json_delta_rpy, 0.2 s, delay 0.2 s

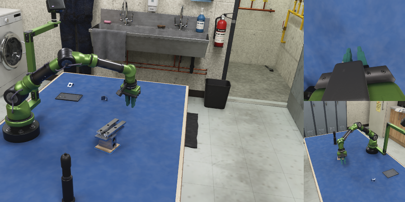R 500 241 118, -1 28 -96, 96 -26 -8, 20. Camera 770 -1210 832, -10 90 -42, 99 14 6

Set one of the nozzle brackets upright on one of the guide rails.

{"arm": {"position": {"x": -24.0, "y": 39.5, "z": -5.3}, "rotation": {"roll": 2.1, "pitch": -0.2, "yaw": 9.3}}}
